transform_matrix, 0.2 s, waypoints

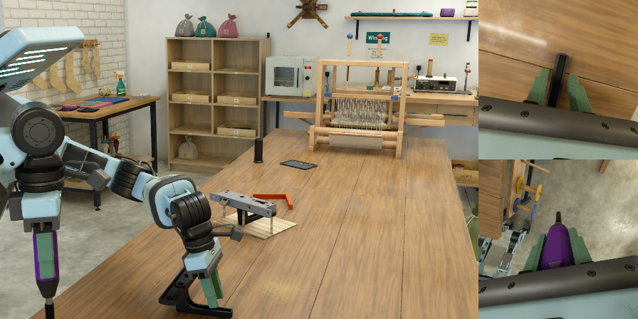R 531 -350 280, 0 0 -100, 50 -87 0, 34. L 679 42 41, 27 0 -96, 1 -100 0, 31. Base. Camera 994 -1020 637, -23 94 -24, 97 24 1
right matrix: 0.866 0.500 -0.002 0.531 0.500 -0.866 -0.002 -0.350 -0.003 0.001 -1.000 0.280; gripper: 0.034
left matrix: 0.963 0.007 0.268 0.679 0.006 -1.000 0.005 0.042 0.268 -0.003 -0.963 0.041; gripper: 0.031
base: 0.000 0.000 0.000

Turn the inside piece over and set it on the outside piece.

right matrix: 0.866 0.500 -0.002 0.531 0.500 -0.866 -0.002 -0.350 -0.003 0.001 -1.000 0.282; gripper: 0.000
left matrix: 0.962 0.006 0.272 0.681 0.006 -1.000 0.003 0.041 0.272 -0.001 -0.962 0.024
